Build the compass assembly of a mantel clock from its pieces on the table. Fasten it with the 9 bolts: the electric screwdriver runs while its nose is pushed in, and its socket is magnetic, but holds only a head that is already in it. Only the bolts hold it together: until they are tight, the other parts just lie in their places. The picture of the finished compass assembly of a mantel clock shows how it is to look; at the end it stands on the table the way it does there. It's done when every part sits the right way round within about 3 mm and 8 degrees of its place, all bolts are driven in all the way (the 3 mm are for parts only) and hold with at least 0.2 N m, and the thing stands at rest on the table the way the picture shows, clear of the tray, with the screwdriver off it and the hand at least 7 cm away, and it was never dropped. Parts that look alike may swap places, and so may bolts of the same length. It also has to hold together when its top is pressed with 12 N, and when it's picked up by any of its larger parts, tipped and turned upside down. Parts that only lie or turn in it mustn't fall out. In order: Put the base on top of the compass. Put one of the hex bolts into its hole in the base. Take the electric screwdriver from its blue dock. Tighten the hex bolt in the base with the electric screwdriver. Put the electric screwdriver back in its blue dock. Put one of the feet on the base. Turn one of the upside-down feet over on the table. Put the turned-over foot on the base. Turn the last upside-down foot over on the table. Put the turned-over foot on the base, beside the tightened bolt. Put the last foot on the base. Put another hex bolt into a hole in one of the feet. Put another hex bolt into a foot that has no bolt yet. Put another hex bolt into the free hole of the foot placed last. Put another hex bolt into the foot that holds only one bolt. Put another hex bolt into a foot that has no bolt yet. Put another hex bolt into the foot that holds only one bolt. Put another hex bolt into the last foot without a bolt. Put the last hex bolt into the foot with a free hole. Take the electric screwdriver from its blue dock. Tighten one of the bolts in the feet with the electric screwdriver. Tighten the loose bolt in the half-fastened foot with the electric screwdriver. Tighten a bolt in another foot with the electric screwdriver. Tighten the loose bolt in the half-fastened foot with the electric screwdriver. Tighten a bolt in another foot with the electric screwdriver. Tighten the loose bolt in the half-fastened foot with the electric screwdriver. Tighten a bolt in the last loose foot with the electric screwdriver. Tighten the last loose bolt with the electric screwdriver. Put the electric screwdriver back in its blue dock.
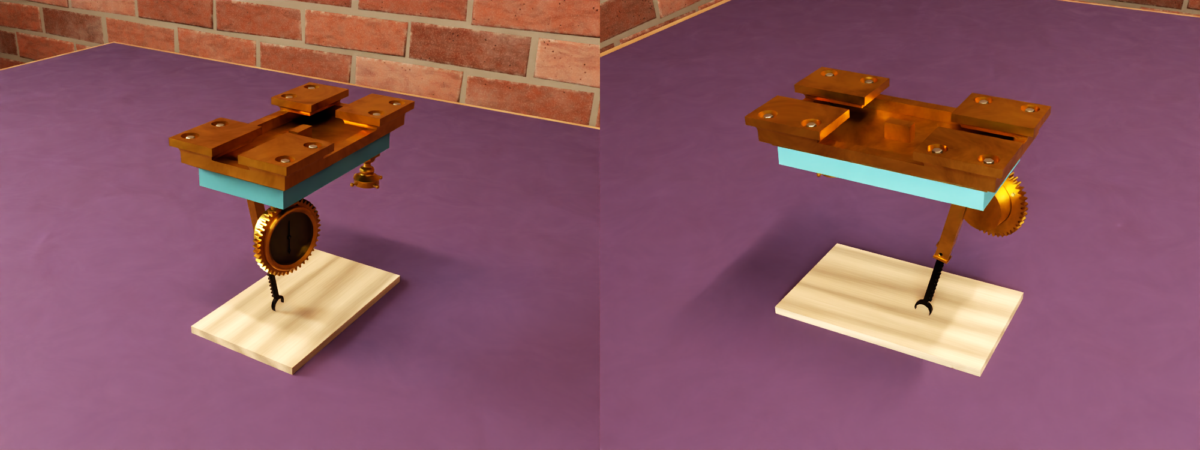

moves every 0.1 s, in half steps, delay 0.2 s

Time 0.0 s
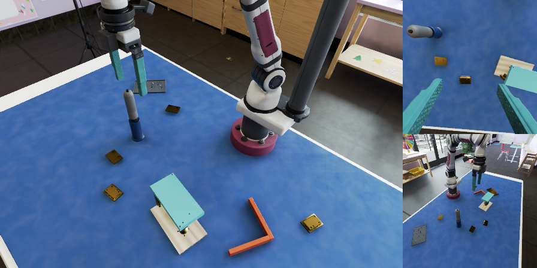C547 R457592376499600499573500432080

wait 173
R508504495
R521508489500502500500
R537514478500504500500
R551522468500506500500
R563528456500508500500
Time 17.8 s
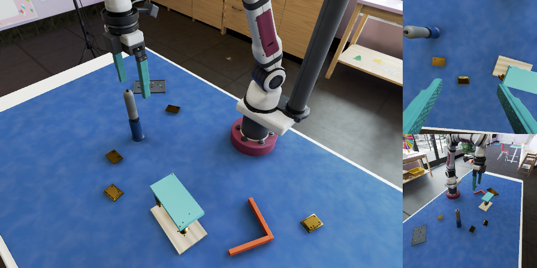C547 R461594374499600499572501431080

R570532452500510500500
R574538445498510499500
R576542439499510497500
R574542435499512497500
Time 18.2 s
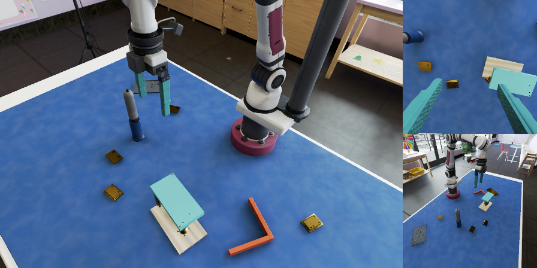C547 R475601364498600499568501426080

R571542436498512499500
R566542435498512499500
R562546435497512498500
R561548432497512498500
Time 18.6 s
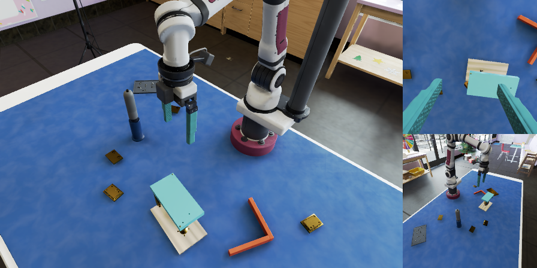C547 R490610351498600500561501421080

R564550431497512498500
R560548431498512499500
R554546428498512499500
R556546429498512499500
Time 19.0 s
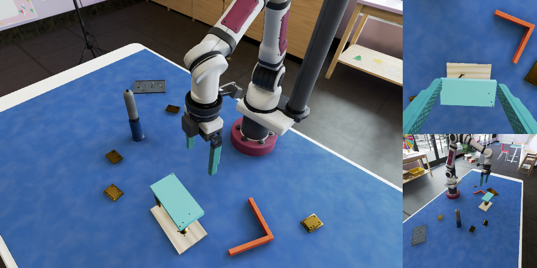C547 R503620337498600500554501416080

R562548430497512498500
R562548430497512498500
R556548429497514498500
R549550425498514499500
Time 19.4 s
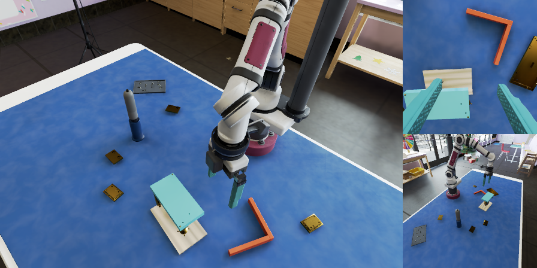C547 R515630322499600500546500411080

R546552423497514498500
R545554424497514498500
R542556425497514498500
R539560423497514501500
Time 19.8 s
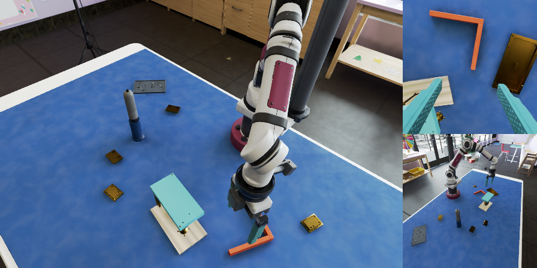C547 R525641307499600500536500407080

R532562423497514501500
R524556428496512500500
R516548437497512498500
R506536452497510498500
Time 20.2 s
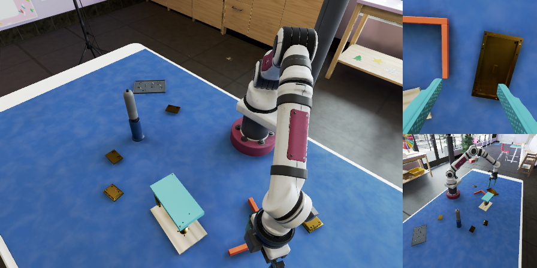C547 R532653292499600500527501404080

R500524467
R497512482497502501500
hold
hold
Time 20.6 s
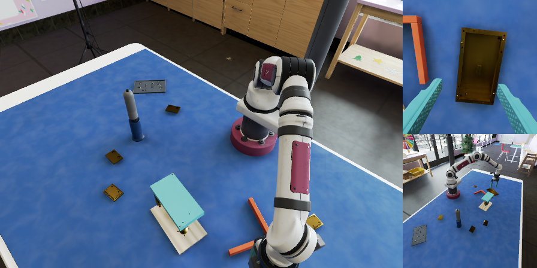C547 R533658285500600500522500403080

hold
hold
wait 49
R501504498
R503510495500500500460
